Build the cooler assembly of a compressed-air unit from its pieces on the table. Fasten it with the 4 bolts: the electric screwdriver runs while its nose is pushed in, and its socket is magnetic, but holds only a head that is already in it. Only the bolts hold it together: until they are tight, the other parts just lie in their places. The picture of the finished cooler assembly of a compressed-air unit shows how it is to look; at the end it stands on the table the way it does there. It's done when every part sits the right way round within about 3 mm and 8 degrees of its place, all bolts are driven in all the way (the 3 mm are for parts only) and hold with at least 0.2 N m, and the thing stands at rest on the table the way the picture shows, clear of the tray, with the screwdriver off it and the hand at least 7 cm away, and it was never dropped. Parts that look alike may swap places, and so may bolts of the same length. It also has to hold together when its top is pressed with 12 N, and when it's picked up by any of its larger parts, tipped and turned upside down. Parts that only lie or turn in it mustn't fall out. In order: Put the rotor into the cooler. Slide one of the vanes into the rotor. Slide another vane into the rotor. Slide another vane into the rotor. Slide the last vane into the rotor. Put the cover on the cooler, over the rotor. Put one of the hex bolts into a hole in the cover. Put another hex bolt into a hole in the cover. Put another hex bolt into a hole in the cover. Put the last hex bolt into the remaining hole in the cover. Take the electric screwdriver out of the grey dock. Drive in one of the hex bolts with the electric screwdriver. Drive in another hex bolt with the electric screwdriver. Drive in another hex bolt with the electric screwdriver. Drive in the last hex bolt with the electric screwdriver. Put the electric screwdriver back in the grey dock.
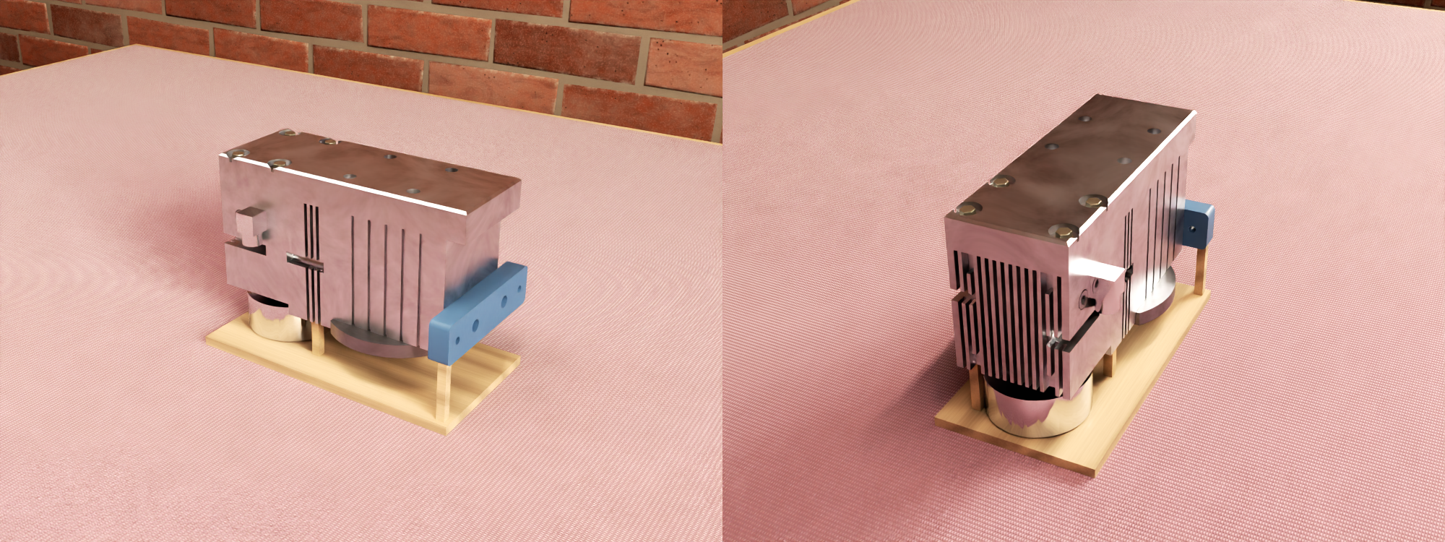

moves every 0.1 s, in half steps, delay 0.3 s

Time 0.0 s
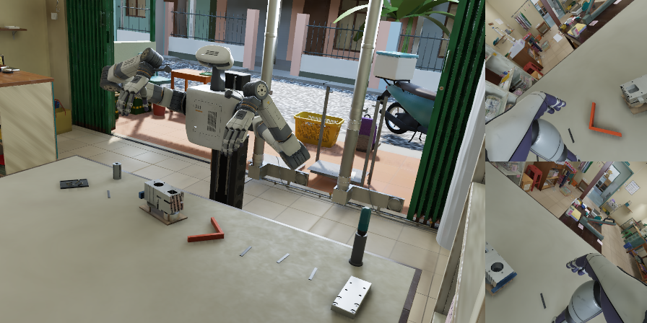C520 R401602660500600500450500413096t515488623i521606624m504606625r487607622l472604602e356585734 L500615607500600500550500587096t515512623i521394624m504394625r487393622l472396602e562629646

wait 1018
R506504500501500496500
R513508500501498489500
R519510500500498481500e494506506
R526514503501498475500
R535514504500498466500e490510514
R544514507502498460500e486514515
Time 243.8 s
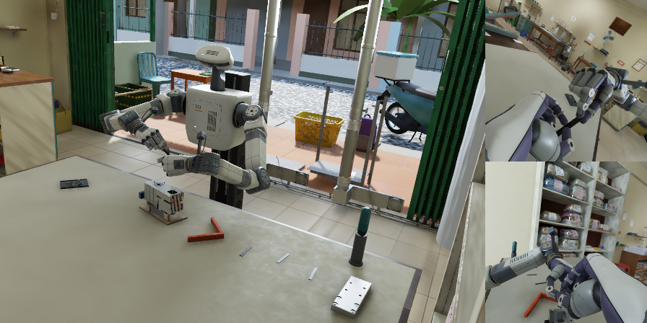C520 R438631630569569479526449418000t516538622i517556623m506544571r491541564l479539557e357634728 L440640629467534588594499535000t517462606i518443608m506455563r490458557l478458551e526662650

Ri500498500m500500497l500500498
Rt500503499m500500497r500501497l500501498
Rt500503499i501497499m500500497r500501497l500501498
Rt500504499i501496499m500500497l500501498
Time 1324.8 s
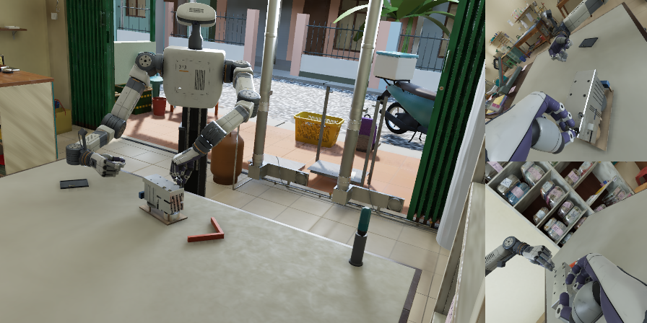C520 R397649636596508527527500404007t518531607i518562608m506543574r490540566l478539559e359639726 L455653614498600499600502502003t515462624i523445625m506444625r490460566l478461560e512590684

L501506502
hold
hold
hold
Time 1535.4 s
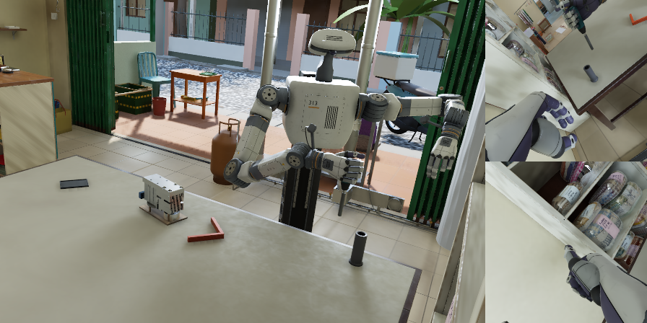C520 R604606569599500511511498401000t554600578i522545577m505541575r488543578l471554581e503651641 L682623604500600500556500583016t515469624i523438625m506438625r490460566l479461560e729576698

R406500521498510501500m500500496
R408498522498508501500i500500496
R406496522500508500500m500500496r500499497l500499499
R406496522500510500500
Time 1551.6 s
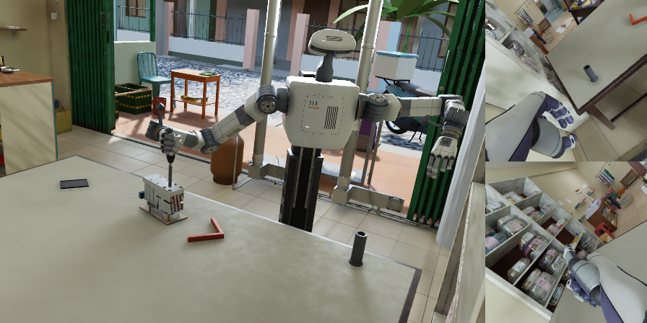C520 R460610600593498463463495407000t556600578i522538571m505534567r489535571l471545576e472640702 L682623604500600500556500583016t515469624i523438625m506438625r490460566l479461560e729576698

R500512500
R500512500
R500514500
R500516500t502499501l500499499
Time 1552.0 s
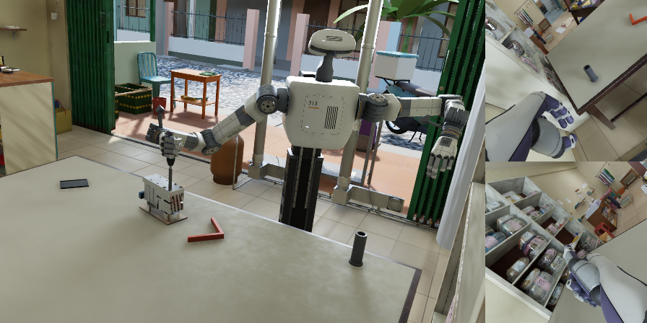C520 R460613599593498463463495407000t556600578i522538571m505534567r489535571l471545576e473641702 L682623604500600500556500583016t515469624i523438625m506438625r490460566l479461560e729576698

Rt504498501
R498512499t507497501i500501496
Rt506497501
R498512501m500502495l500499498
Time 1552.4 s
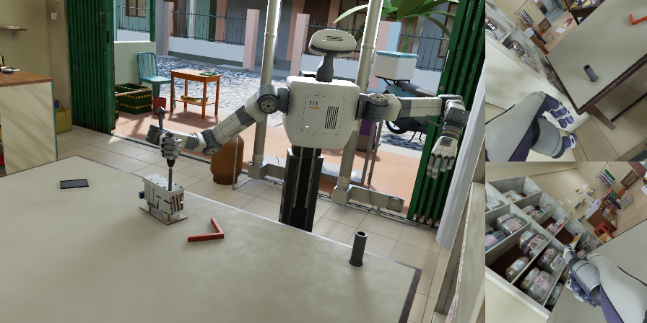C520 R461614600593499463463494407000t558599579i522538571m505534567r489535571l471544576e473642702 L683623604500600500556500583016t515469624i523438625m506438625r490460566l479461560e729576698

R498512501
R498514499i500501496
Rm500502495
hold
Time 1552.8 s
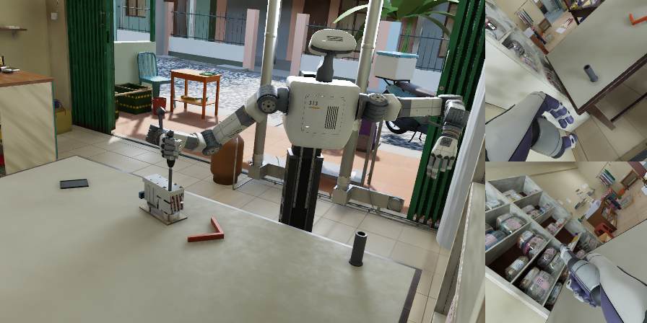C520 R461614600593500463463494407000t564596579i522538571m505533567r489535571l471544576e473642702 L682623604500600500556500583016t515469624i523438625m506438625r490460566l479461560e729576698

Ri500501496
R496514499
Rm500502495
Ri500501496
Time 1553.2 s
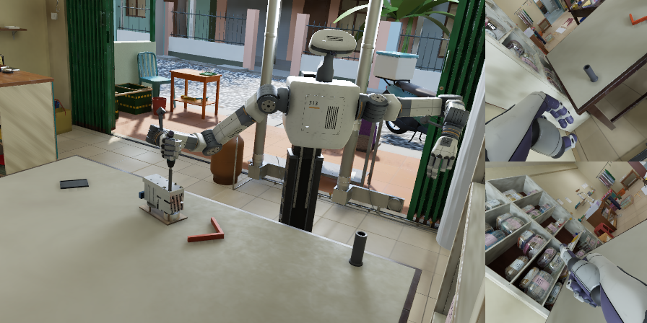C520 R461614600593500463463494407000t564596579i522537570m505533566r489535571l471544576e473642702 L683623604500600500556500583016t515469624i523438625m506438625r490460566l479461560e729576698

R498514499
hold
hold
R496514499i500501496
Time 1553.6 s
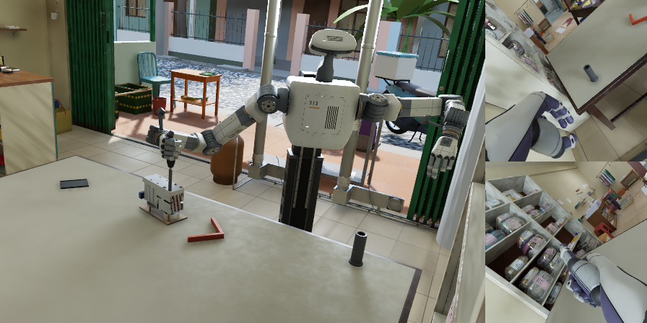C520 R461615600593500463463494407000t564596579i522537570m505533566r489535571l472543576e473642702 L683623604500600500556500583016t515469624i523438625m506438625r490460566l479461560e729576698

hold
R498514499
R498514499
hold
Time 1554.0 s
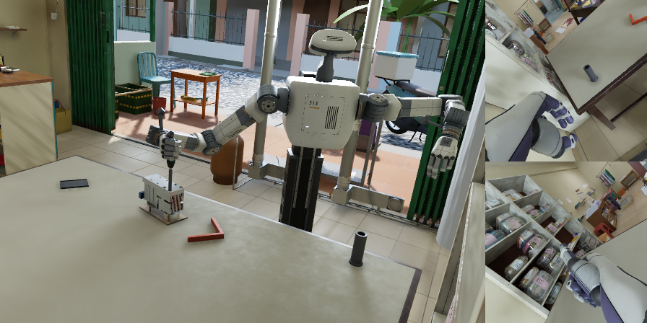C520 R461615600593500463463494407000t564596579i522537570m505533566r489535571l472543576e473642702 L683623604500600500556500583016t515469624i523438625m506438625r490460566l479461560e729576698

R496514499
hold
hold
R498514499
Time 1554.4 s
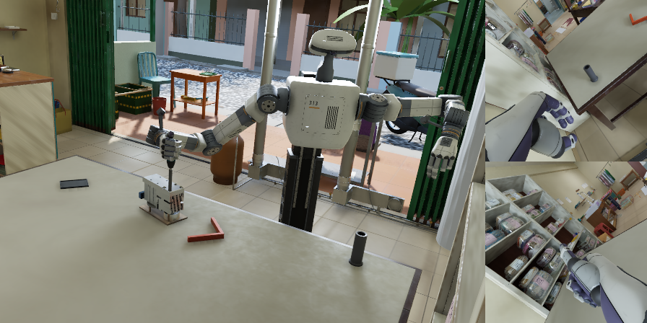C520 R461615600593500463463494407000t564596579i522537570m505533566r489535571l472543576e473642702 L683623604500600500556500583016t515469624i523438625m506438625r490460566l479461560e729576698

hold
hold
R496514499
hold
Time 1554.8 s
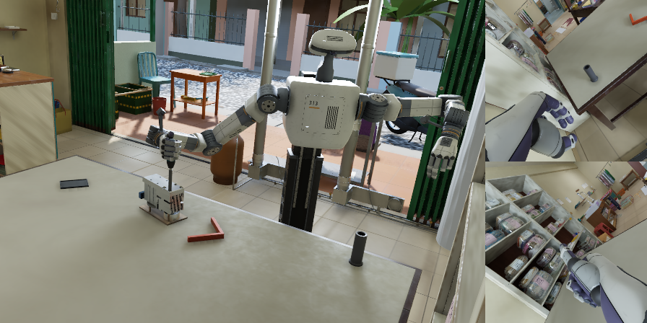C520 R461615600593500463463494407000t564596579i522537570m505533566r489535571l472543576e473642702 L683623604500600500556500583016t515469624i523438625m506438625r490460566l479461560e729576698

R496514499
hold
R498514499
hold
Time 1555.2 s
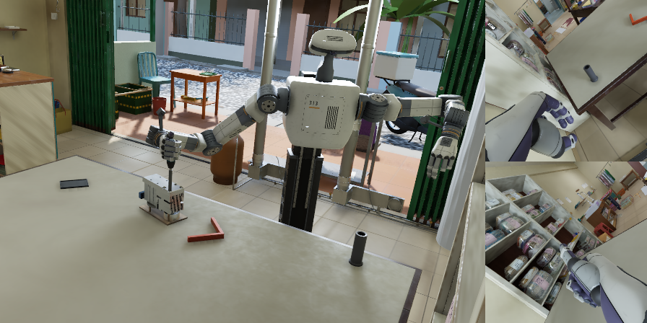C520 R461615600593500463463494407000t564596579i522537570m505533566r489535571l472543576e473642702 L683623604500600500556500583016t515469624i523438625m506438625r490460566l479461560e729576698

R498514499
R496514499
hold
R496514499
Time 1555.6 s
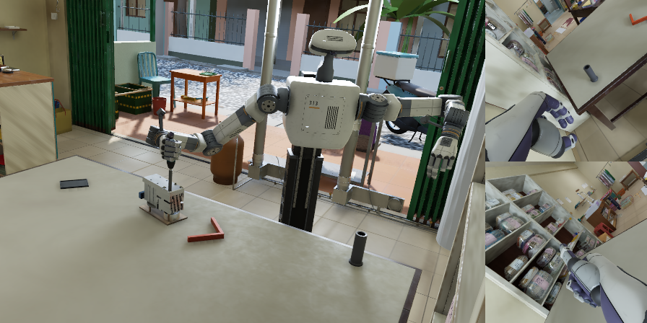C520 R461615600593500463463494407000t564596579i522537570m505533566r489535571l472543576e473642702 L683623604500600500556500583016t515469624i523438625m506438625r490460566l479461560e729576698

hold
R498514499
hold
R498514499
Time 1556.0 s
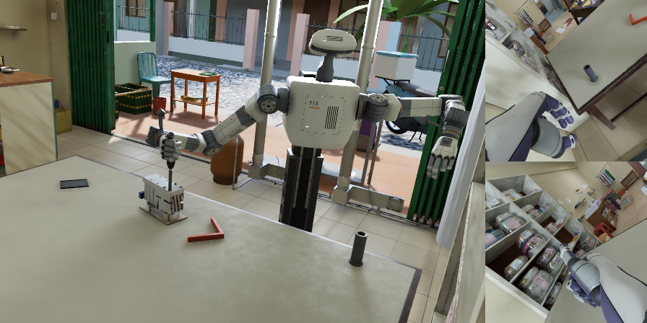C520 R461616600593500463463494407000t564596579i522537570m505533566r489535571l472543576e473642702 L683623604500600500556500583016t515469624i523438625m506438625r490460566l479461560e729576698

hold
R496514499i500501496m500503495r500501497l500500498
Ri500501495m500503494r500501496
hold
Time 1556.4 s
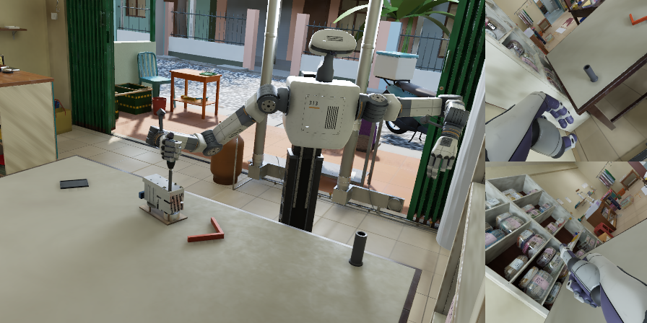C520 R461616600593500463463494407000t564596579i522536569m505532566r489534570l472543576e473642702 L683623604500600500556500583016t515469624i523438625m506438625r490460566l479461560e729576698

hold
Rr500501496l500500498
Re578584392
hold
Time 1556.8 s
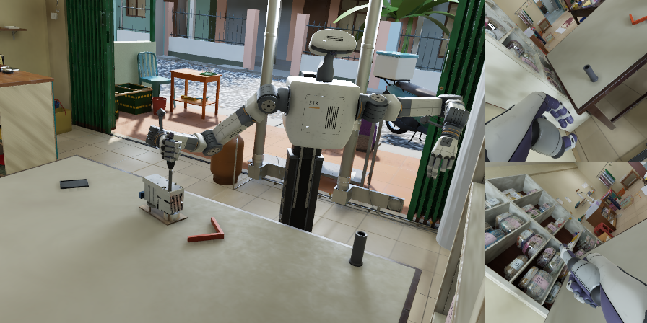C520 R461616600593500463463494407000t564596579i522536569m505532565r489534570l472543576e473642702 L683623604500600500556500583016t515469624i523438625m506438625r490460566l479461560e729576698

hold
Rl500500498
hold
hold
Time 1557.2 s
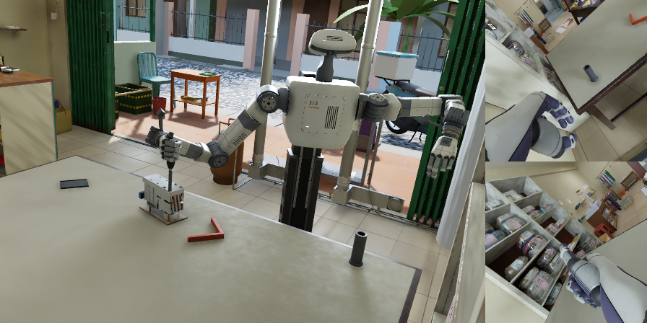C520 R461616600593500462462494408000t564596579i522536569m505532565r489534569l472542576e482651690 L683623604500600500556500583016t515469624i523438625m506438625r490460566l479461560e729576698

hold
hold
hold
hold
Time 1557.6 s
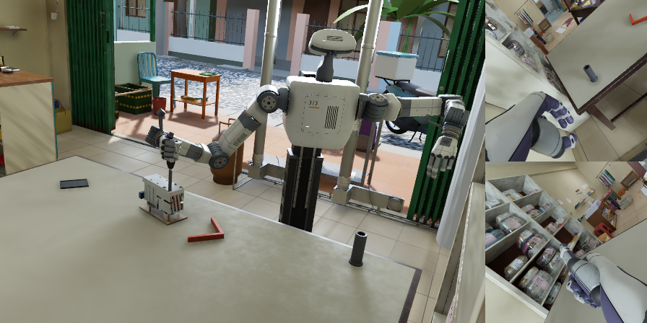C520 R461616600593500463463494407000t564596579i522536569m505532565r489534569l472542576e482652688 L682623604500600500556500583016t515469624i523438625m506438625r490460566l479461560e729576698

hold
hold
hold
hold
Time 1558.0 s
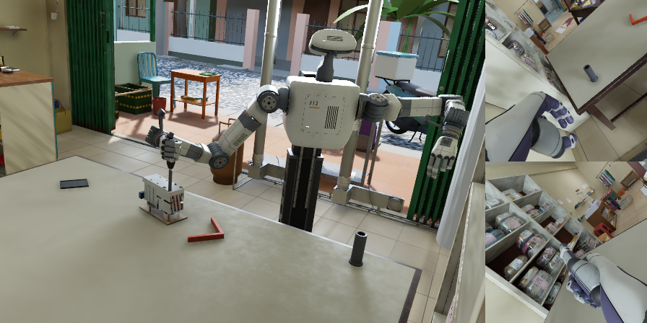C520 R461616600593500463463494407000t564596579i522536569m505532565r489534569l472542576e482652688 L683623604500600500556500583016t515469624i523438625m506438625r490460566l479461560e729576698

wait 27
R498512499
R498508499
R498502499
R498492499
R498482501
R499472504
R502464512m500503495r500501496
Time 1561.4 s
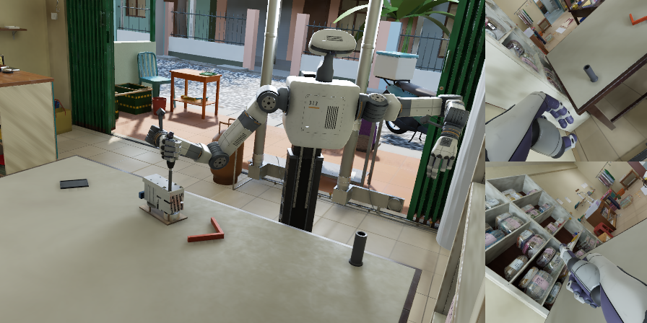C520 R461615600593500463463495407000t564596579i522536569m505532565r489534569l472542575e482652688 L682623604500600500556500583016t515469624i523438625m506438625r490460566l479461560e729576698

R505470524
R507482536
R508492546498500499500
R508500552
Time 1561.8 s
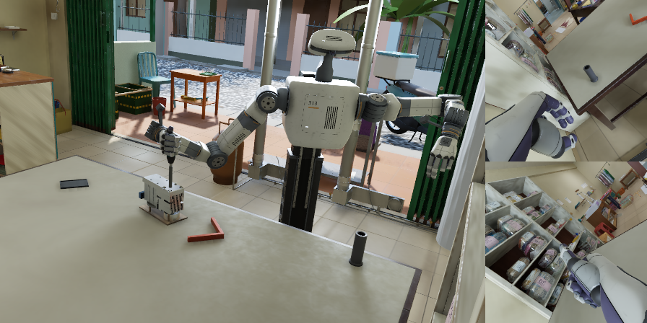C520 R461609602593498463463495407000t564596579i522536569m505531564r489534569l472542575e481651689 L682622604500600500556500583016t515469624i523438625m506438625r490460566l479461560e729576698

R507502550l500500498
R507502542
R504500528
R502502514
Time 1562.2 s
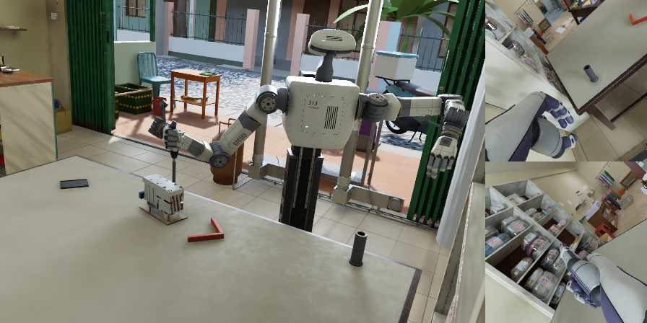C520 R462609610593497462462494408000t564596579i522536569m505531564r489534569l472542575e484652694 L682622604500600500556500583016t515469624i523438625m506438625r490460566l479461560e729576698

hold
hold
hold
hold
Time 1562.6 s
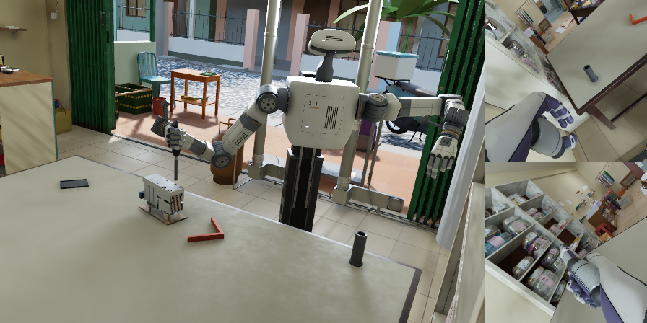C520 R463609615593497462462494408000t564596579i522536569m505531564r489534569l472542575e486653697 L682623604500600500556500583016t515469624i523438625m506438625r490460566l479461560e729576698

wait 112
R500500500
R500504500
R500510500
R502512499
R502512499
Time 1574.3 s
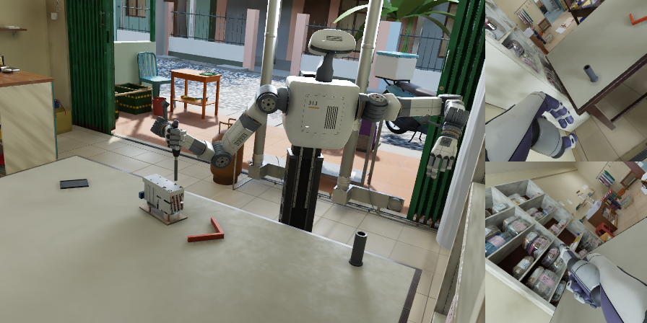C520 R463609615593497463462494407000t564596579i522536569m505531564r489534569l472542575e486653697 L682623604500600500556500583016t515469624i523438625m506438625r490460566l479461560e729576698

R500510500
R500512500
R500512500
R500510500
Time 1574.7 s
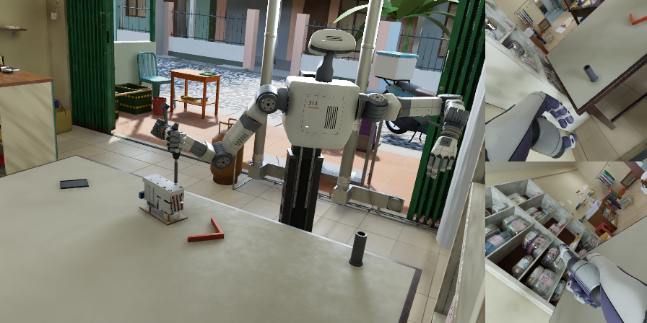C520 R463612615593497463462494407000t564596579i522536569m505531564r489534569l472542575e487654697 L682623604500600500556500583016t515469624i523438625m506438625r490460566l479461560e729576698

R500512500500500500500
hold
hold
R498508499
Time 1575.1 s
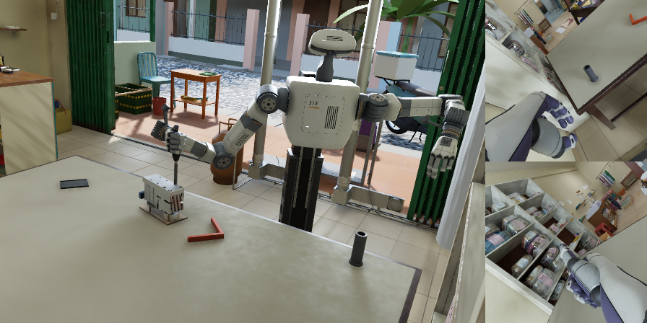C520 R463613615593498463463494408000t564596579i522536569m505531564r489534569l472542575e488654697 L682623604500600500556500583016t515469624i523438625m506438625r490460566l479461560e729576698

R498510499
hold
R498510499
R498510499
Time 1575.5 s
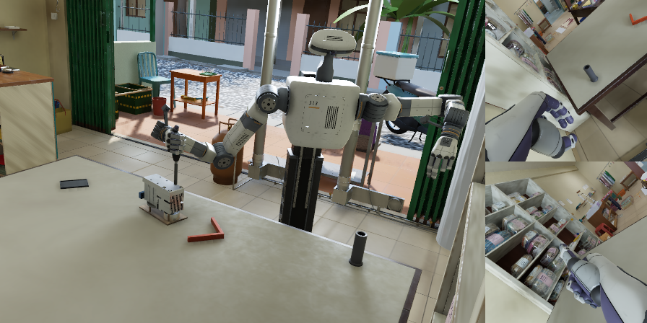C520 R463614615593498463463493408000t564596579i522536569m505531564r489534569l472542575e488655697 L682623604500600500556500583016t515469624i523438625m506438625r490460566l479461560e729576698

R498510499
R498510499
hold
R498510499
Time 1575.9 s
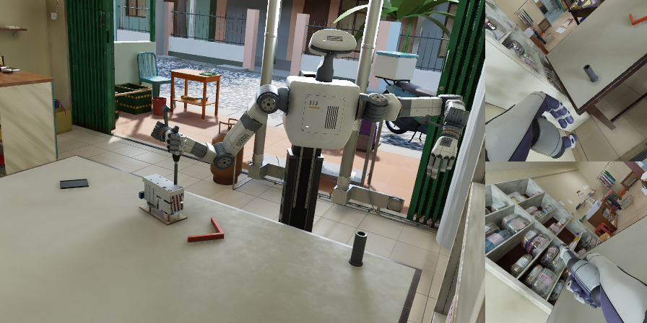C520 R463614615593498463463493407000t564596579i522536569m505531564r489534569l472542575e488655697 L682623604500600500556500583016t515469624i523438625m506438625r490460566l479461560e729576698

R498512499
Rm500503495
hold
hold
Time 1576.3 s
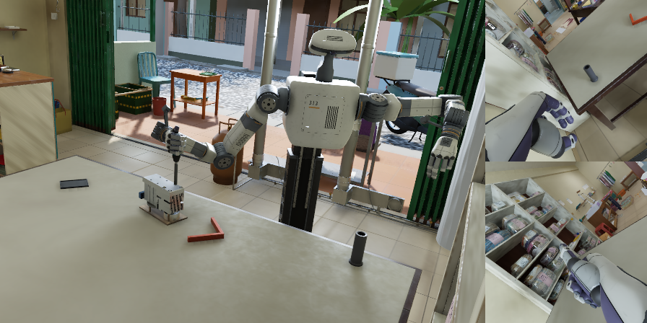C520 R463614615593498463463493407000t564596579i522536569m505531564r489534569l472542575e488655697 L683623604500600500556500583016t515469624i523438625m506438625r490460566l479461560e729576698

hold
hold
R496512499
hold
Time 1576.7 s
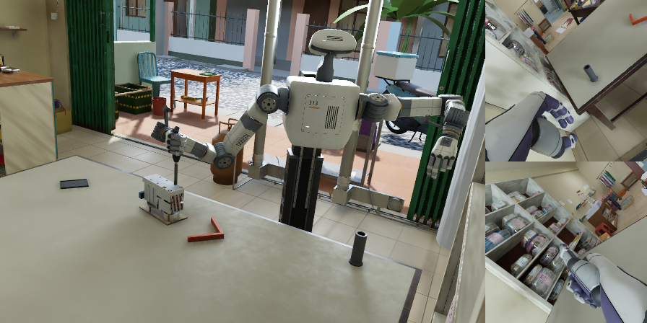C520 R463615615593499463463493407000t564596579i522536569m505531564r489534569l472542575e488655697 L683623604500600500556500583016t515469624i523438625m506438625r490460566l479461560e729576698

hold
hold
hold
hold
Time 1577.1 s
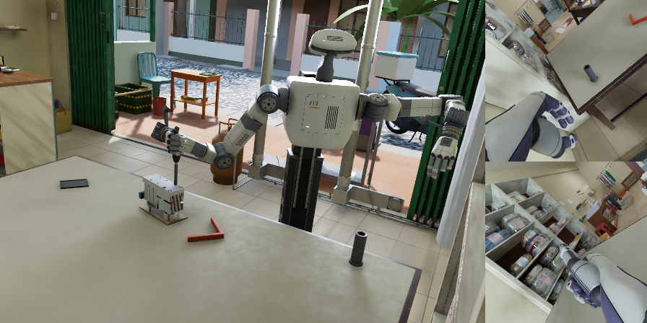C520 R463615616593499463463493407000t564596579i522536569m506531564r489534569l472542575e488655697 L683623604500600500556500583016t515469624i523438625m506438625r490460566l479461560e729576698

R498512499
hold
hold
hold
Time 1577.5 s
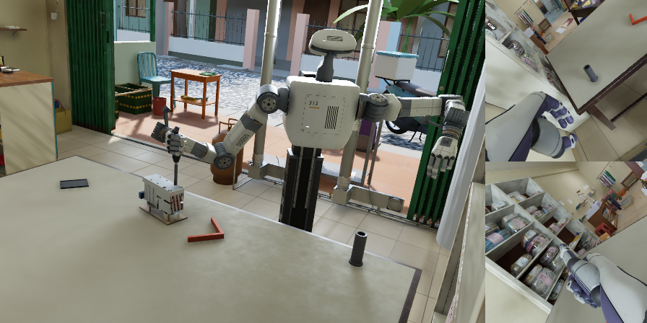C520 R463615615593499463463493407000t564596579i522536569m506531564r489534569l472542575e488655697 L683623604500600500556500583016t515469624i523438625m506438625r490460566l479461560e729576698

R495512497
hold
Rl500500498
hold
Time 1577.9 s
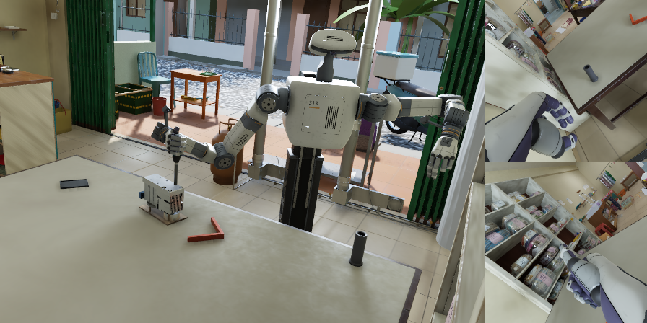C520 R463615615593499463463493407000t564596579i522536569m506531564r489534569l472542575e488655697 L683623604500600500556500583016t515469624i523438625m506438625r490460566l479461560e729576698

R496512499
hold
hold
hold
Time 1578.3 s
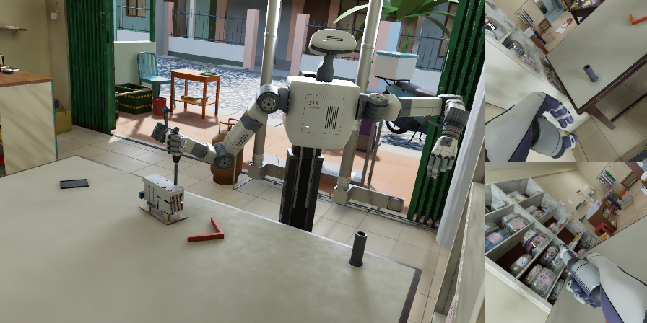C520 R463615615593499463463493407000t564596579i522536569m506531564r489534569l472542575e488655697 L683623604500600500556500583016t515469624i523438625m506438625r490460566l479461560e729576698

hold
R496512499
hold
hold
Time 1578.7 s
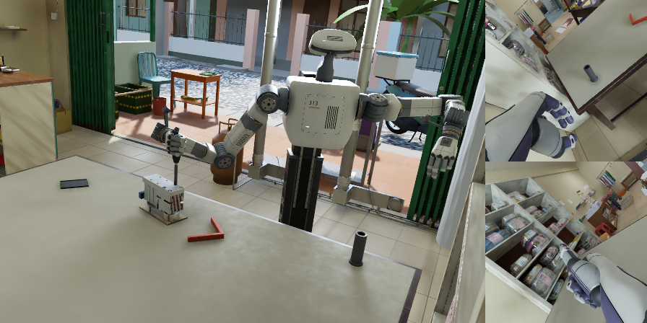C520 R463615615593499463463493407000t564596579i522536569m506531564r489534569l472542575e488655697 L683623604500600500556500583016t515469624i523438625m506438625r490460566l479461560e729576698

hold
R495512497i500502496m500503495r499501496l500500498
R496512499i500501495
hold
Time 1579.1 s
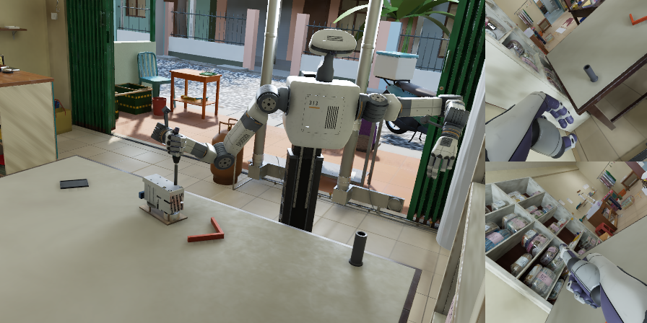C520 R463616615593499463463493407000t564596579i522535568m506531564r489533568l472542575e488655697 L683623604500600500556500583016t515469624i523438625m506438625r490460566l479461560e729576698

Rr500501496
hold
Re510508491
hold
hold
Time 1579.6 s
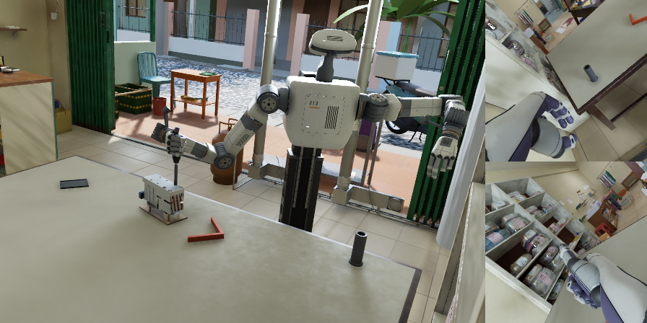C520 R463616615593499463463493407000t564595579i522535568m506531564r489533569l472542575e489655697 L683623604500600500556500583016t515469624i523438625m506438625r490460566l479461560e729576698

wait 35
R495510497
R497506497
R498498499
R498488501
R498480501
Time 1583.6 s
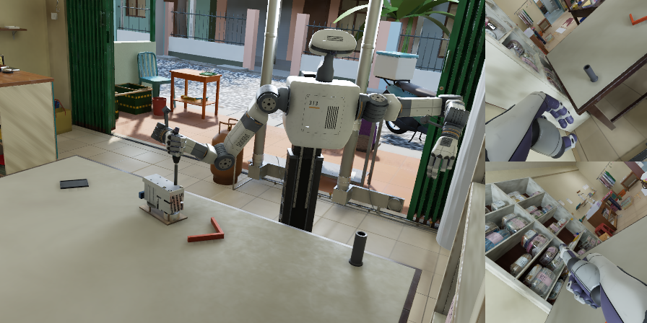C520 R463616615593499463463493408000t564595579i522535568m506531564r489533569l472542575e489655696 L683623604500600500556500583016t515469624i523438625m506438625r490460566l479461560e729576698

R499470498
R508466493
R517474488
R524486482501500502500m500503494
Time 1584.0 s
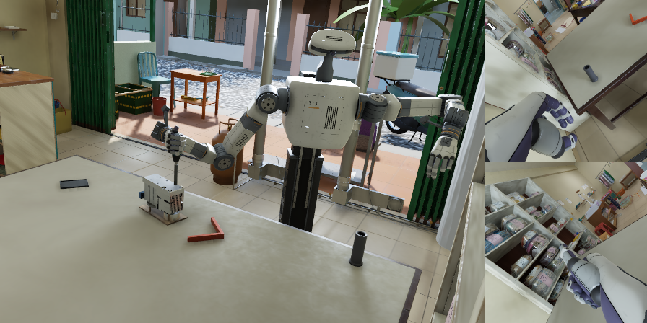C520 R463614615593497463462494408000t564595579i522535568m505531564r489533569l472542575e488655696 L682623604500600500556500583016t515469624i523438625m506438625r490460566l479461560e729576698

R526496475
R523502478
R517502486
R509502495
